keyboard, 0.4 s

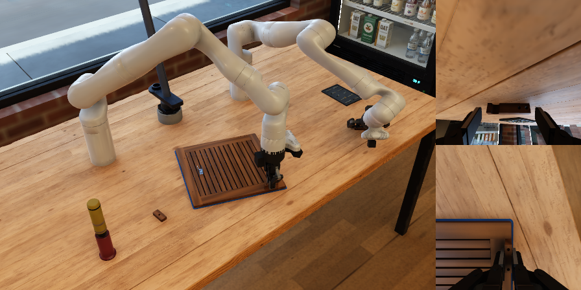R 134 968 1070, 0 100 0, 26 0 -96, 9. L 516 988 1385, 6 72 69, -100 1 8, 80. Camera 1770, -2 61 80, 100 4 0

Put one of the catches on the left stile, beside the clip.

R> x9 L> x26
